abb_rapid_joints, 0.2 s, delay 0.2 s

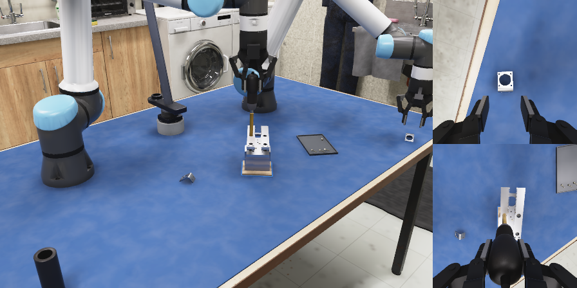R joints 40 7 96 103 90 -95, 382 29 260, 1 1 -100, 71 71 1, 35. L joints -28 24 104 128 90 82, 636 572 72, 0 0 -100, -94 -34 0, 44. Camera 1119 -760 592, -68 59 -44, 66 75 -1
T_ROB_R: MoveAbsJ [40.3,6.9,95.7,103.2,89.9,-94.7], vmax, fine, tool0;
T_ROB_R: g_MoveTo 34.5;
T_ROB_L: MoveAbsJ [-27.8,23.6,104.2,127.8,90.1,82.1], vmax, fine, tool0;
T_ROB_L: g_MoveTo 44.0;

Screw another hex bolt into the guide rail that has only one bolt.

T_ROB_R: MoveAbsJ [40.3,7.0,96.3,103.9,89.9,-94.7], vmax, fine, tool0;
T_ROB_R: g_MoveTo 24.9;
